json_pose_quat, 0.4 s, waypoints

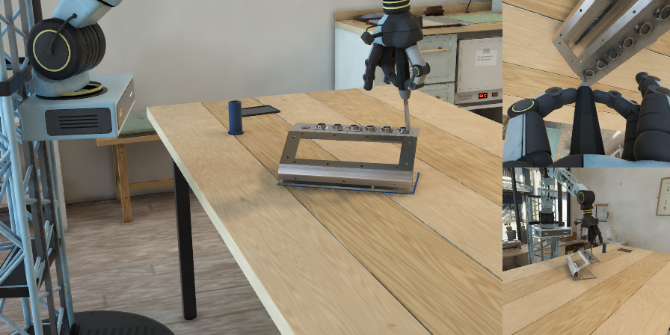R 823 -3 222, 13 7 -99, -43 90 1, 21, tips 0 -26 157, 30 95 177, 0 19 160, -30 95 176. Camera 408 -1680 579, 3 95 -31, 100 -4 -3
{"arm": {"position": [0.823, -0.003, 0.222], "rotation": [0.070, -0.218, 0.973, 0.023], "gripper": 0.021, "thumb": [0.000, -0.026, 0.157], "index": [0.030, 0.095, 0.177], "middle": [0.000, 0.019, 0.160], "ring": [-0.030, 0.095, 0.176]}}

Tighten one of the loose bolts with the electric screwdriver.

{"arm": {"position": [0.835, -0.012, 0.223], "rotation": [0.027, -0.221, 0.972, 0.073], "gripper": 0.006, "thumb": [0.000, -0.013, 0.151], "index": [0.030, 0.095, 0.176], "middle": [0.000, 0.000, 0.150]}}
